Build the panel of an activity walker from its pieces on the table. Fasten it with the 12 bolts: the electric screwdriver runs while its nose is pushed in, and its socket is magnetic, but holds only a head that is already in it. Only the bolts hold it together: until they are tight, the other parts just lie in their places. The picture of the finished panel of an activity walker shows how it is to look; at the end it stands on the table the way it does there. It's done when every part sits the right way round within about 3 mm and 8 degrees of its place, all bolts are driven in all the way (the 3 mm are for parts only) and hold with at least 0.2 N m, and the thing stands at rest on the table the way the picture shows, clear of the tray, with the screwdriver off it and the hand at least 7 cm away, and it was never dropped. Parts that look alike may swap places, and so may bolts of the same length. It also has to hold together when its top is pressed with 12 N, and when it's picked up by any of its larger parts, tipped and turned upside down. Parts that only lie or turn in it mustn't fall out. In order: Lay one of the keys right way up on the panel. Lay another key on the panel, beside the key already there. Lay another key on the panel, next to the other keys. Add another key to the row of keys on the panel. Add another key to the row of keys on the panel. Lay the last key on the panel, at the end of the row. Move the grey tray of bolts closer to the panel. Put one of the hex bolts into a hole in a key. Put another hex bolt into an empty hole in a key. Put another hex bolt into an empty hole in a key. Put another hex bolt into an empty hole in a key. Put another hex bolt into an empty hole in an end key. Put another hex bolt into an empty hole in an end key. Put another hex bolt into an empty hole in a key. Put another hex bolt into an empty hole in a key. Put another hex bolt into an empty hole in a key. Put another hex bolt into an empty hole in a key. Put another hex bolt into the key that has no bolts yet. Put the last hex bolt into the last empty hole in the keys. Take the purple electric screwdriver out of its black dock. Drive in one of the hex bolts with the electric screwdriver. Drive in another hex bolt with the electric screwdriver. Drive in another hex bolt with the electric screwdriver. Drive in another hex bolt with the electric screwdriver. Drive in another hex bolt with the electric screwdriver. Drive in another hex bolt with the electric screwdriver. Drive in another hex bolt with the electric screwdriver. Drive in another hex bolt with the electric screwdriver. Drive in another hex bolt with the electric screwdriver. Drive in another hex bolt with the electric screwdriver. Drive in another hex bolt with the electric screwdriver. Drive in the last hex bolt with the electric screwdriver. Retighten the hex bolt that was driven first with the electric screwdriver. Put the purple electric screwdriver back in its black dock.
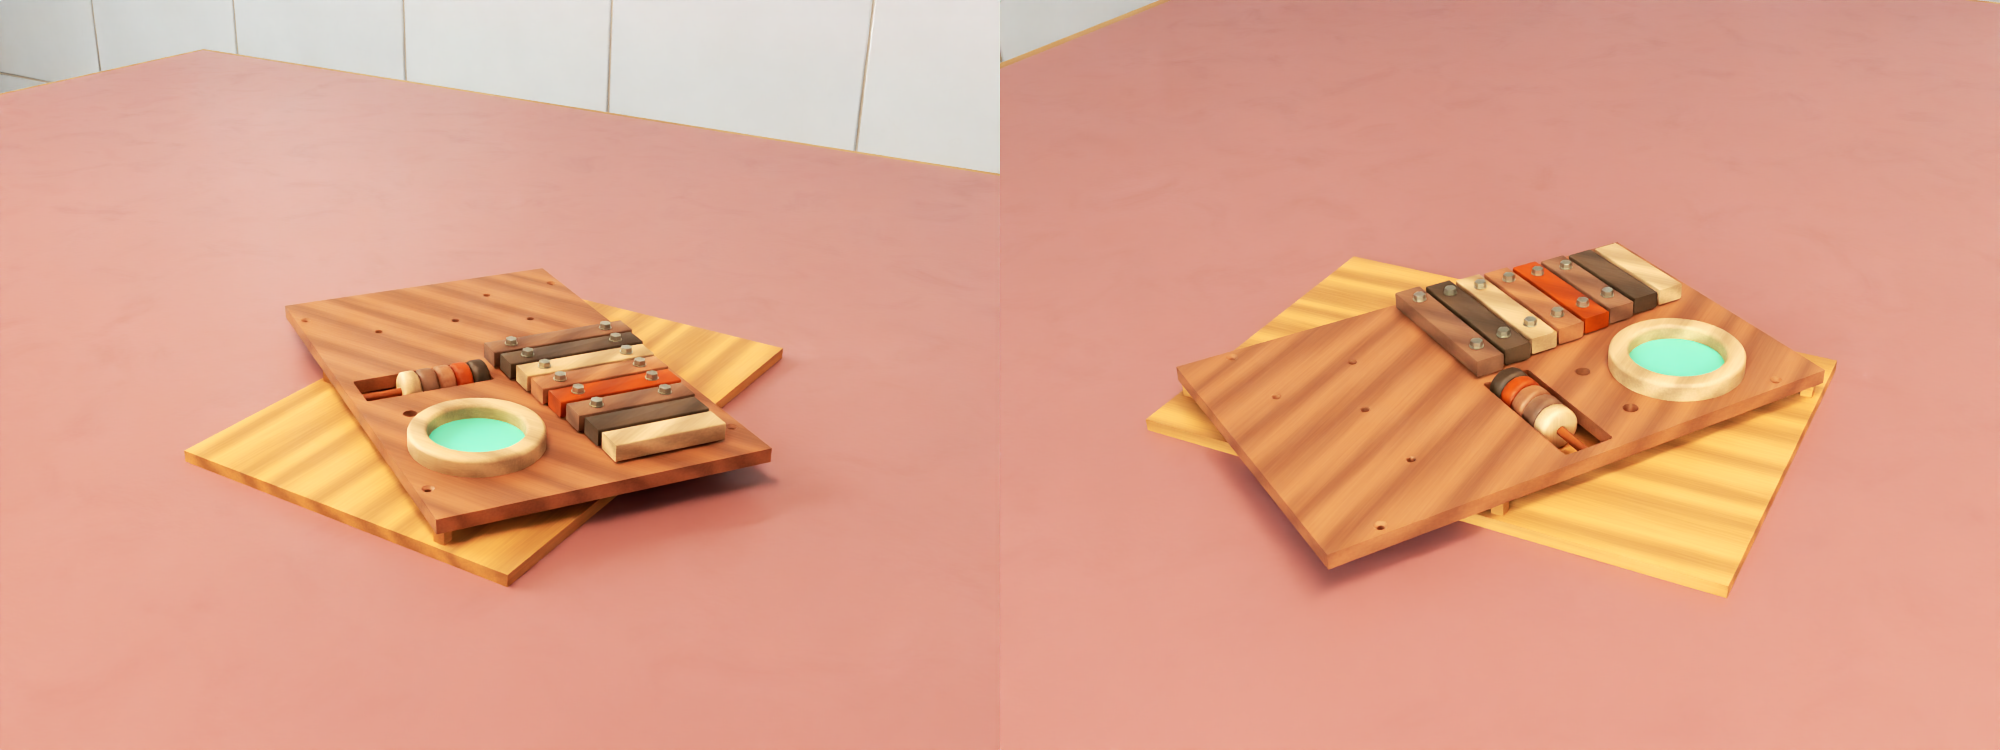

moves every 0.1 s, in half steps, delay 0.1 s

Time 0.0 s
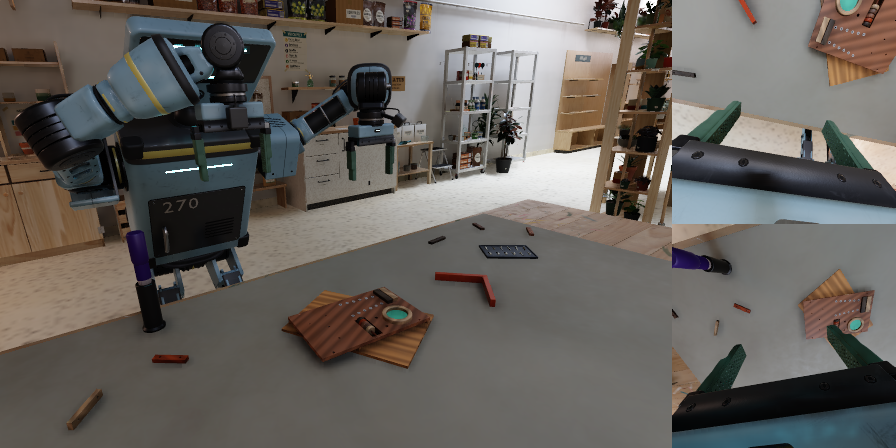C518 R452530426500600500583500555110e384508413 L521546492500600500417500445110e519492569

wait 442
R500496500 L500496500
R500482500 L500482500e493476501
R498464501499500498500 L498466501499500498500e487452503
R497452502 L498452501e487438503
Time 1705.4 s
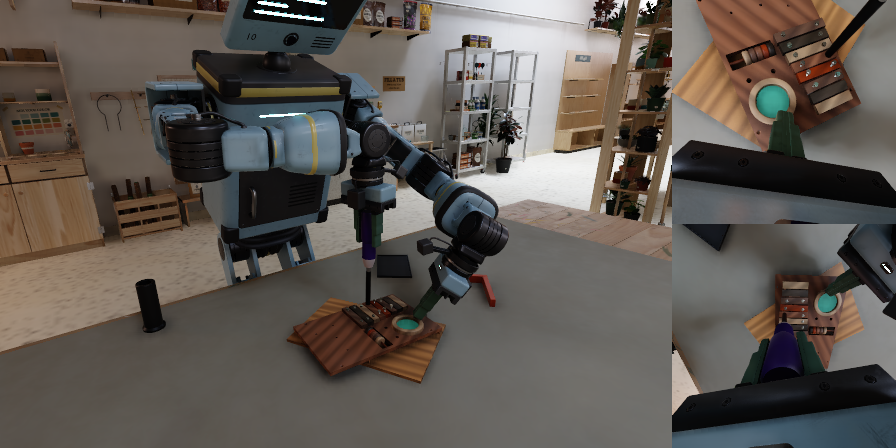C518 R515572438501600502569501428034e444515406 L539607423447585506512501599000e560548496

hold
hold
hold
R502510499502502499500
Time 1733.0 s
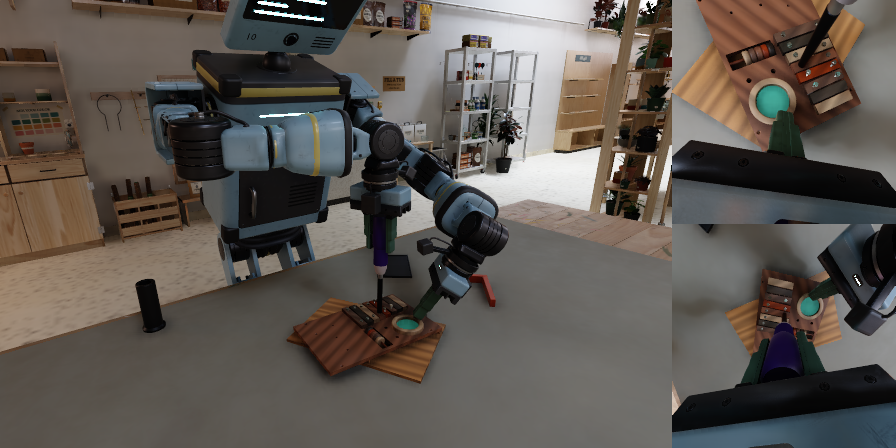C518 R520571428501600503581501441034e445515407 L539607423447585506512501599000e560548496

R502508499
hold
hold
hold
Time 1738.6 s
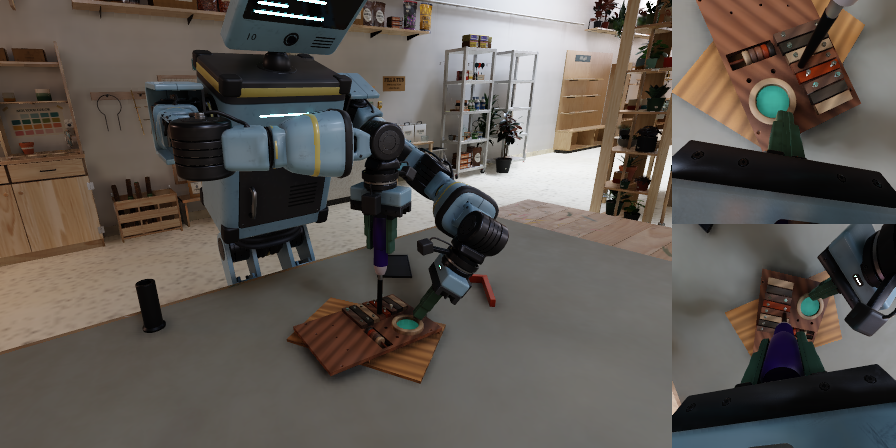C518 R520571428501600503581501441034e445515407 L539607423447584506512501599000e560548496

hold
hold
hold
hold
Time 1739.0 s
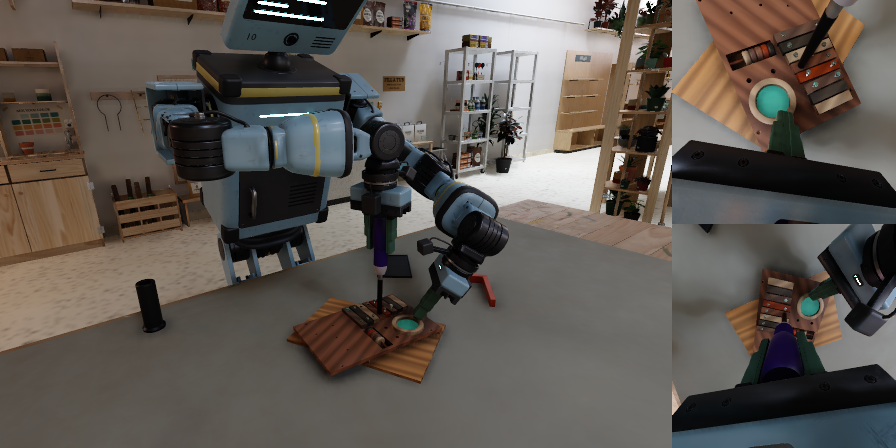C518 R520571428501600503581501441034e445515407 L539607423447584506512501599000e560548496

hold
hold
hold
hold
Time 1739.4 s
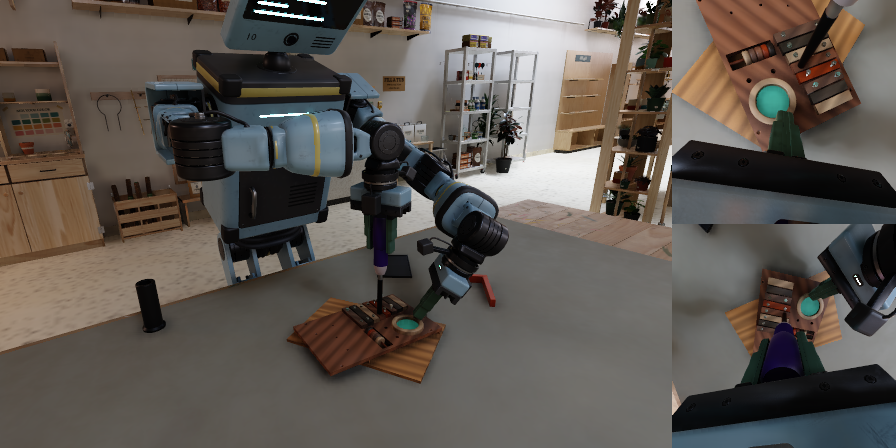C518 R520571428501600503581501441034e445515407 L539607423447584506512501599000e560548496

hold
hold
hold
hold
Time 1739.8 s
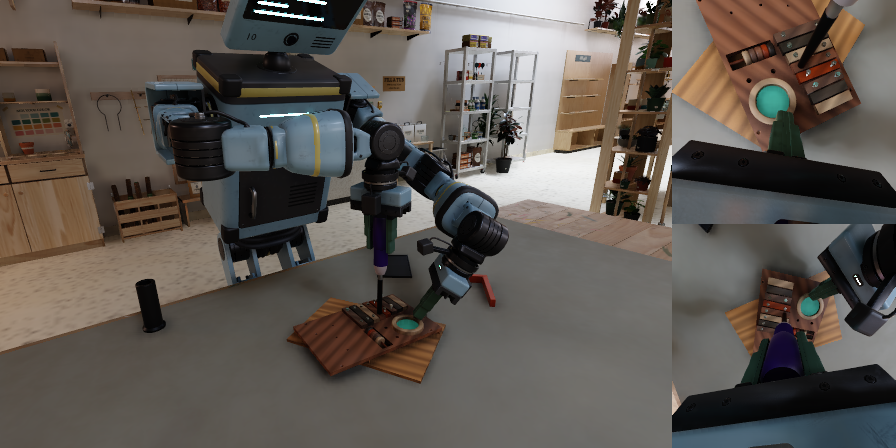C518 R520571428501600503581501441034e445515407 L539607423447584506512501599000e560548496

hold
hold
hold
hold
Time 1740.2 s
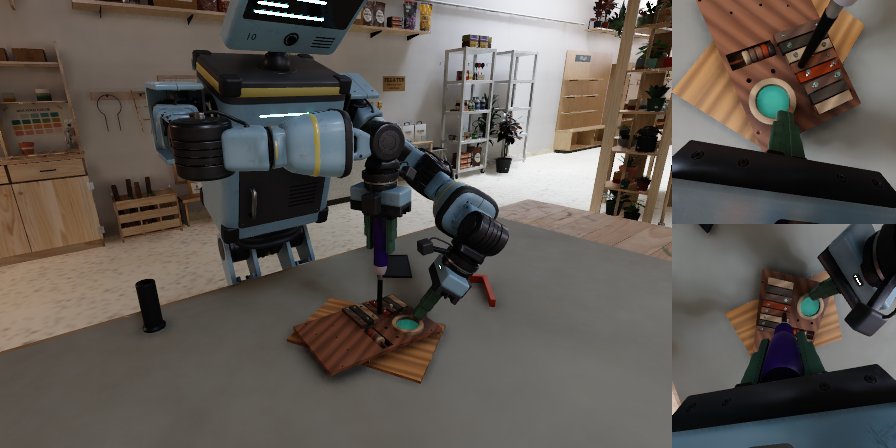C518 R520571428501600503581501441034e445515407 L539607423447584506512501599000e560548496

hold
hold
hold
hold
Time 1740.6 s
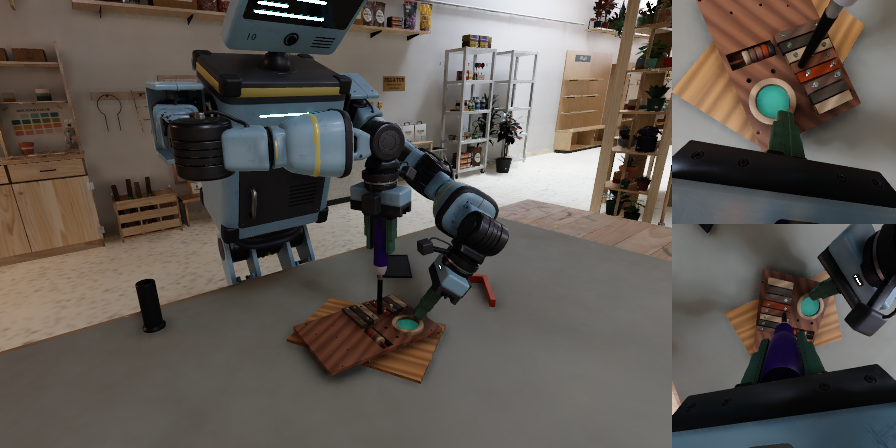C518 R520571428501600503581501441034e445515407 L539607423447584506512501599000e560548496

hold
hold
hold
hold
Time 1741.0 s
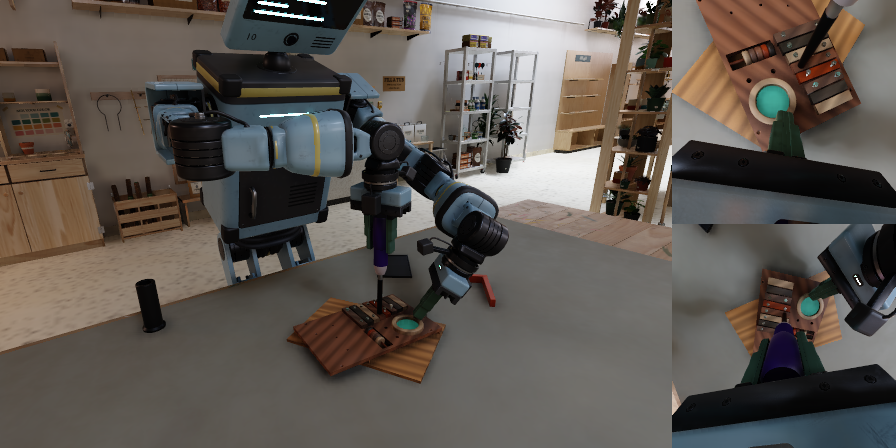C518 R520571428501600503581501441034e445515407 L539607423447584506512501599000e560548496

hold
hold
hold
hold
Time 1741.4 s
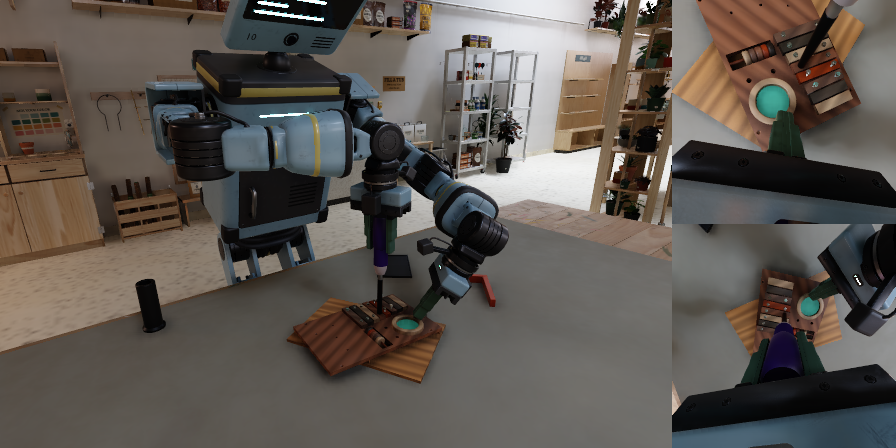C518 R520571428501600503581501441034e445515407 L539607423447584506512501599000e560548496

hold
hold
hold
hold
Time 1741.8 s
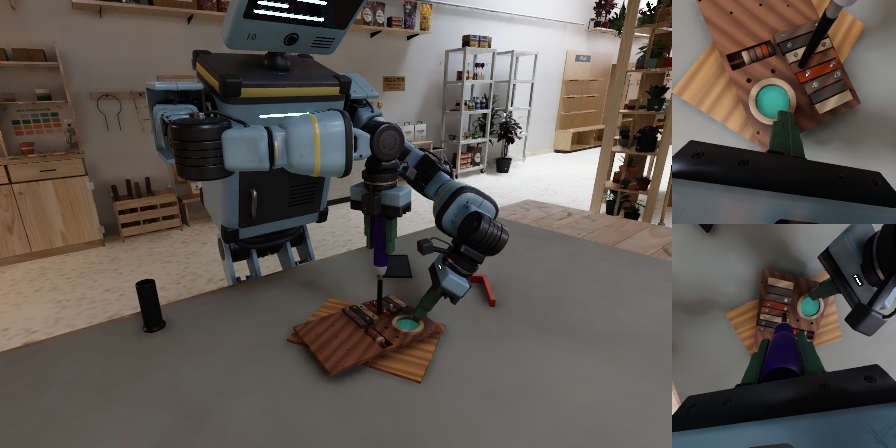C518 R520571428501600503581501441034e445515407 L539607423447584506512501599000e560548496

hold
hold
hold
hold
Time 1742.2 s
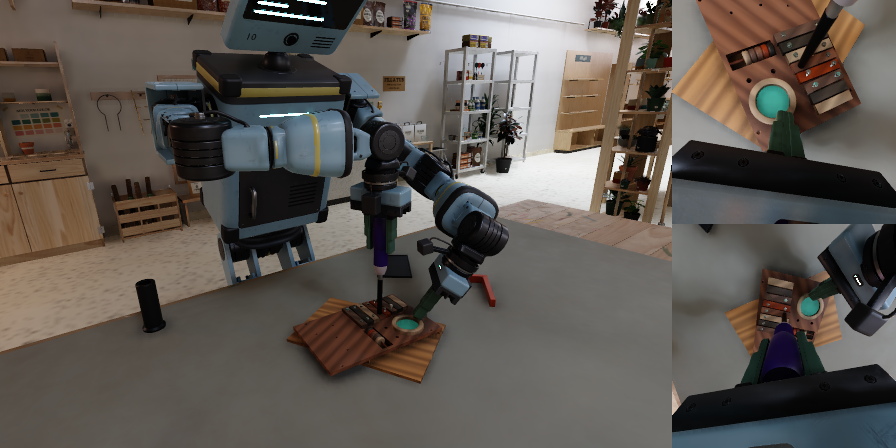C518 R520571428501600503581501441034e445515407 L539607423447584506512501599000e560548496

hold
hold
hold
hold
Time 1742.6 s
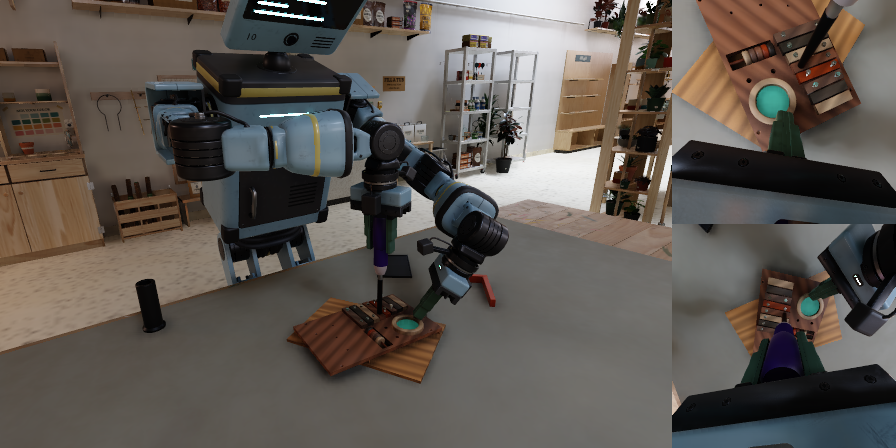C518 R520571428501600503581501441034e445515407 L539607423447584506512501599000e560548496

hold
hold
hold
hold
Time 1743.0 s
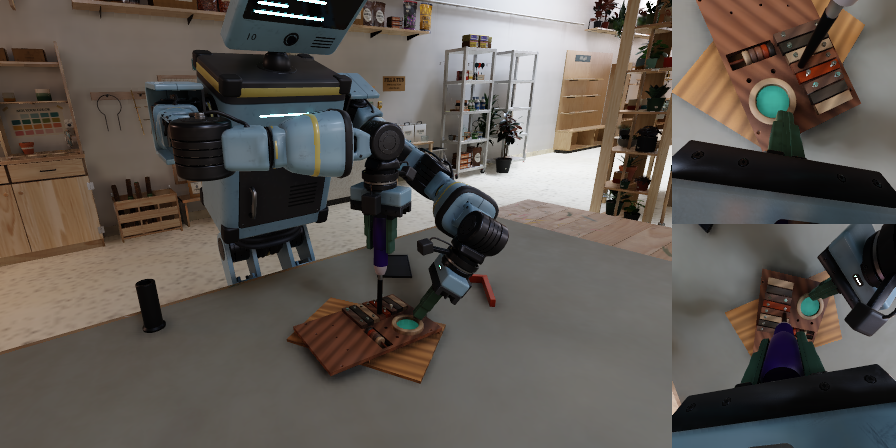C518 R520571428501600503581501441034e445515407 L539607423447584506512501599000e560548496

hold
hold
hold
hold
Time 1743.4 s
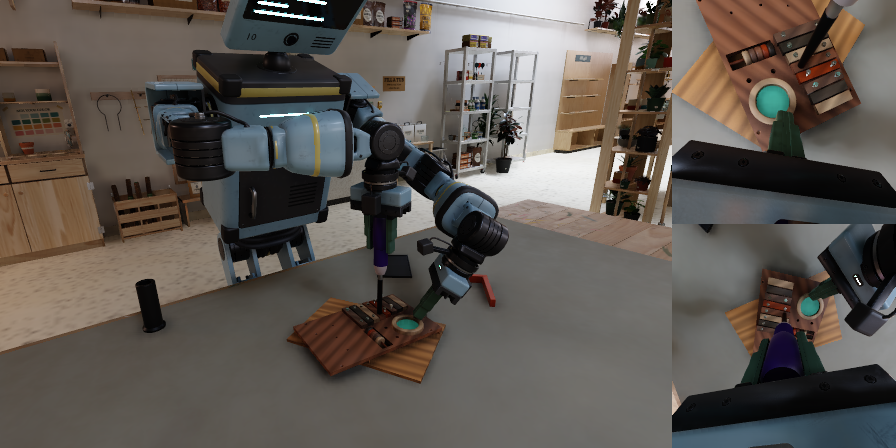C518 R520571428501600503581501441034e445515407 L539607423447584506512501599000e560548496

hold
hold
hold
hold
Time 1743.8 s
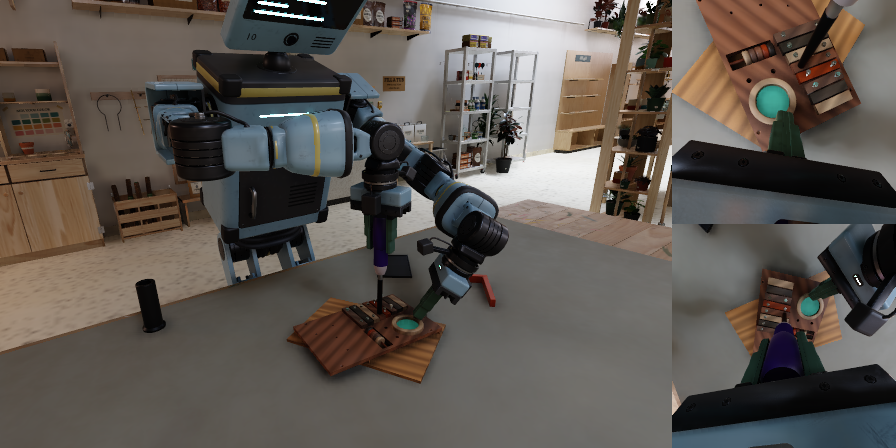C518 R520571428501600503581501441034e445515407 L539607423447584506512501599000e560548496

hold
hold
hold
hold
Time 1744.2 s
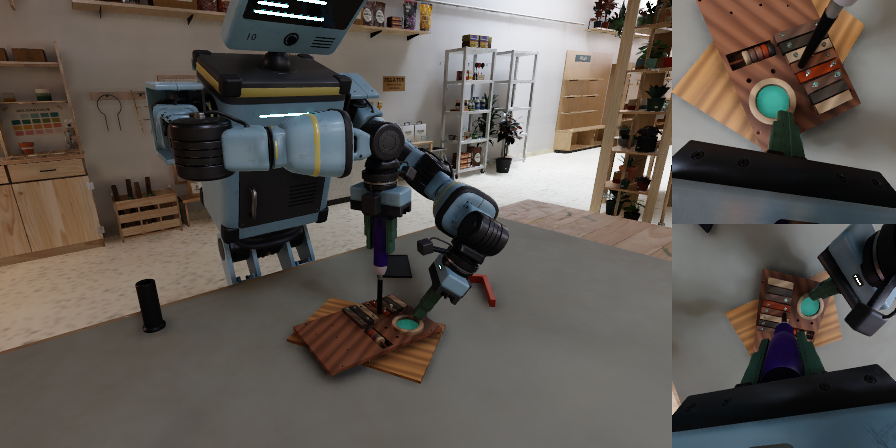C518 R520571428501600503581501441034e445515407 L539607423447584506512501599000e560548496

hold
hold
hold
hold
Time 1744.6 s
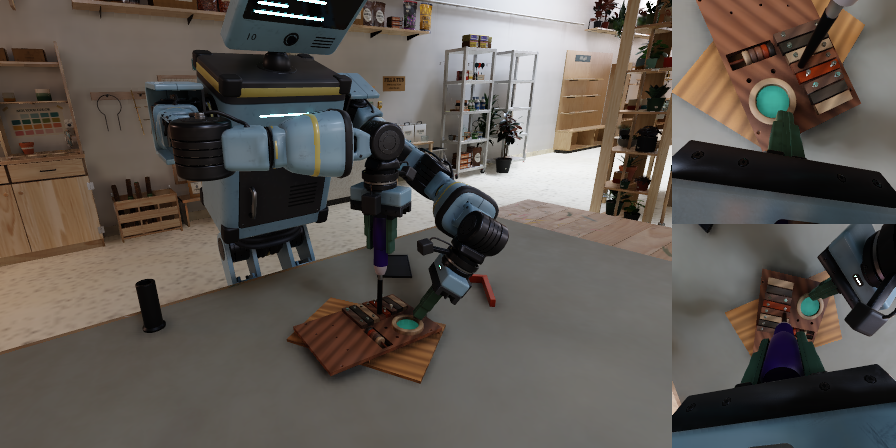C518 R520571428501600503581501441034e445515407 L539607423447584506512501599000e560548496

hold
hold
hold
hold
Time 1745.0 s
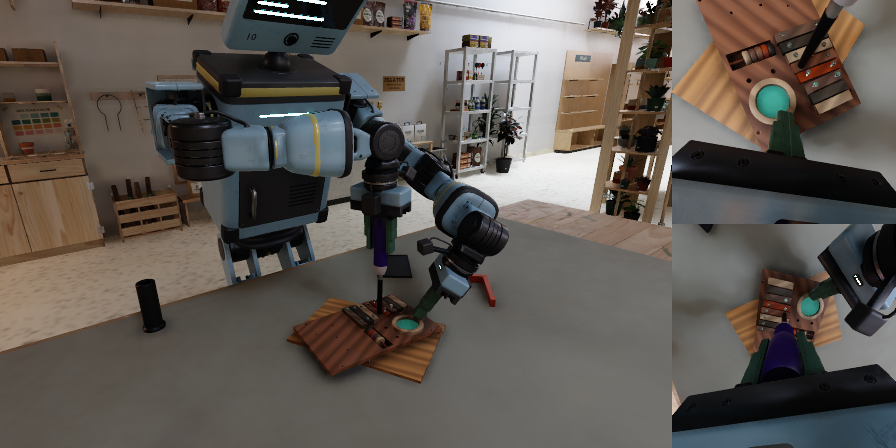C518 R520571428501600503581501441034e445515407 L539607423447584506512501599000e560548496

hold
hold
hold
hold
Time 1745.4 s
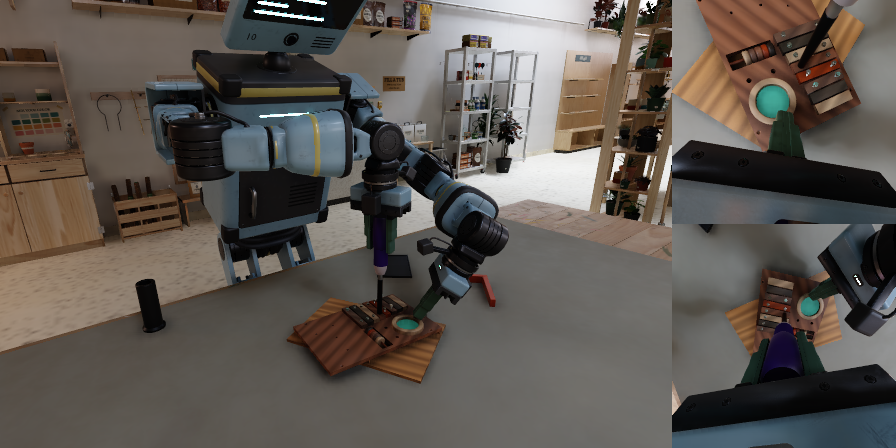C518 R520571428501600503581501441034e445515407 L539607423447584506512501599000e560548496

hold
hold
hold
hold
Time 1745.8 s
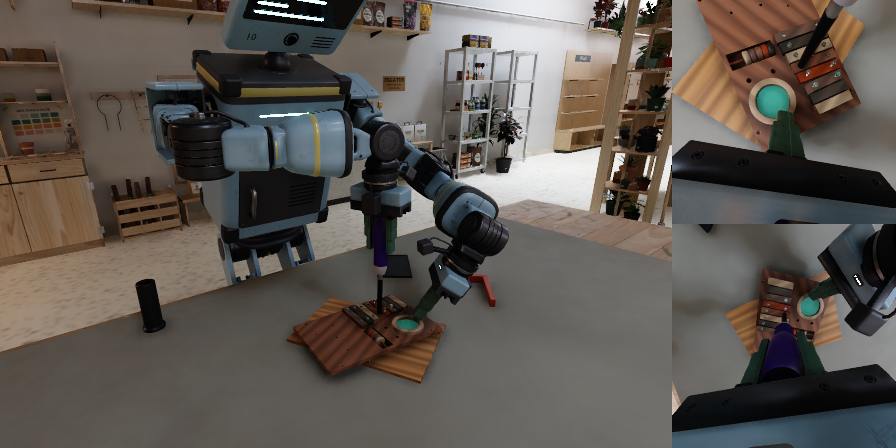C518 R520571428501600503581501441034e445515407 L539607423447584506512501599000e560548496

hold
hold
hold
hold
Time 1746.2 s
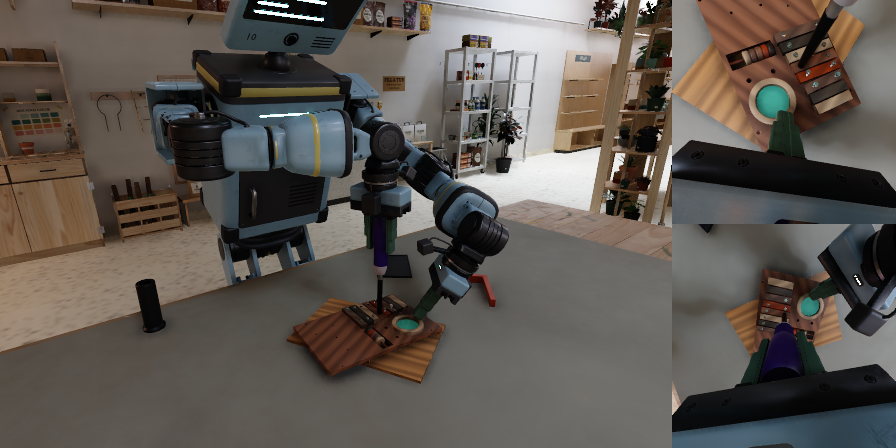C518 R520571428501600503581501441034e445515407 L539607423447584506512501599000e560548496

hold
hold
hold
hold
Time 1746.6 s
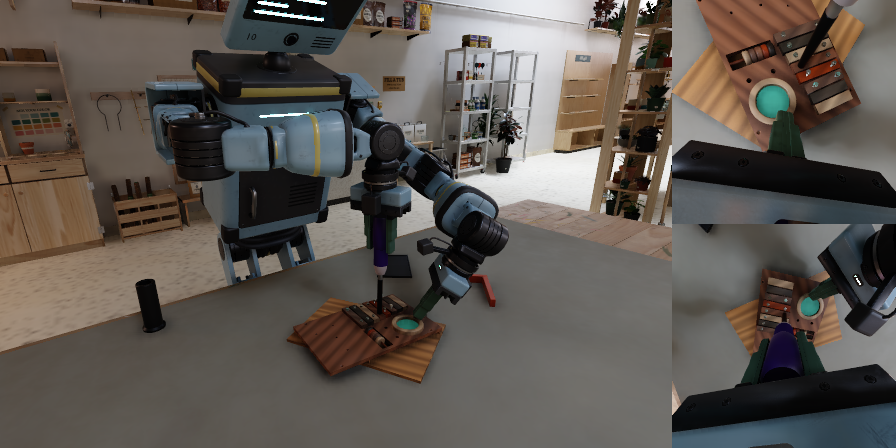C518 R520571428501600503581501441034e445515407 L539607423447584506512501599000e560548496

hold
hold
hold
hold
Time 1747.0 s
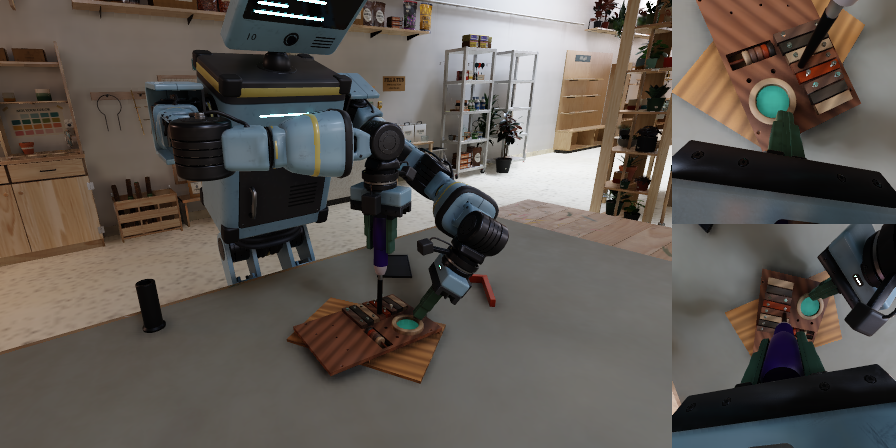C518 R520571428501600503581501441034e445515407 L539607423447584506512501599000e560548496

R502498499
R502496499
R502494499
R502492499
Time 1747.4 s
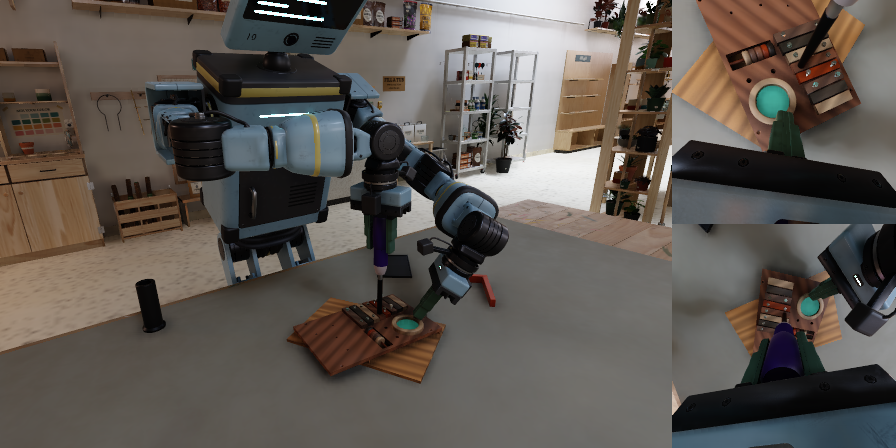C518 R520571428501600503581501441034e445515407 L539607423447584506512501599000e560548496

R502488499
R502490499
R500492503
R498494507500502500500
